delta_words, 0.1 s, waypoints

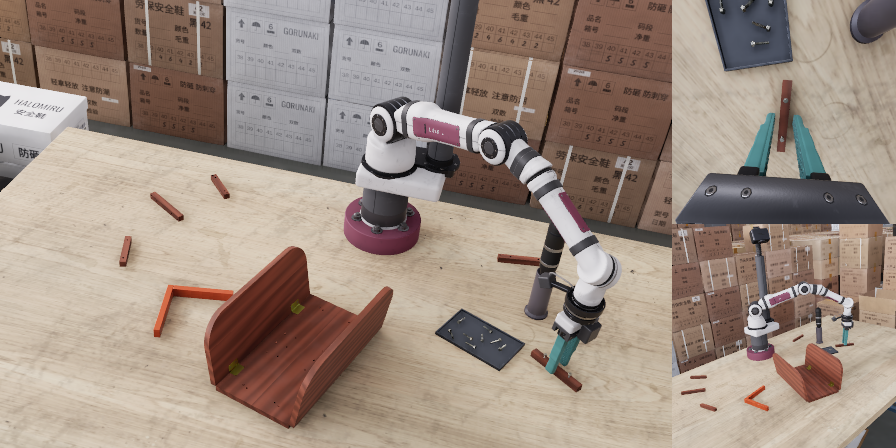R 498 1169 1198, -6 100 7, 79 0 61, 26. Camera 1195, 4 59 81, 100 -7 0

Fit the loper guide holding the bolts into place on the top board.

R left 1 down 10 near 1 tipaway 0
